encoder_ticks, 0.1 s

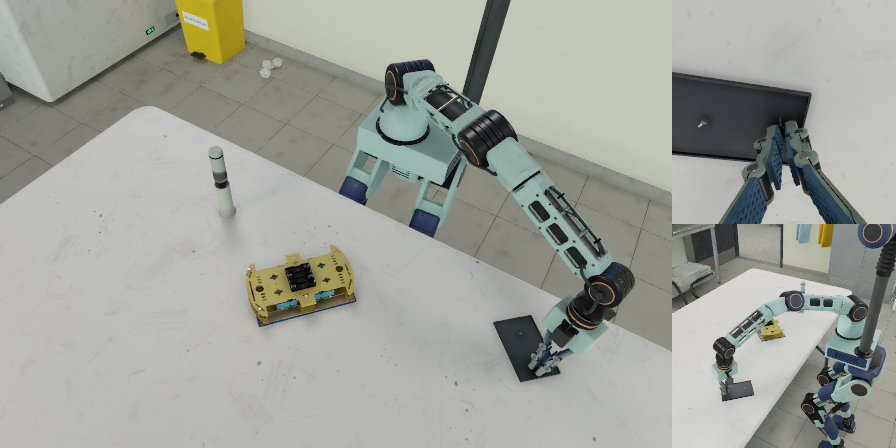R joints -47 69 29 48 -40 69 -85, 431 558 784, 16 -6 -98, 37 93 0, 6. Torso joints 280. Base. Camera 1087 396 1830, -55 -31 -77, -52 85 3
1512,2831,2381,2589,1592,2839,1082,6,280,0,0,2048

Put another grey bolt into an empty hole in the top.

1513,2827,2382,2591,1593,2841,1082,0,280,0,0,2048
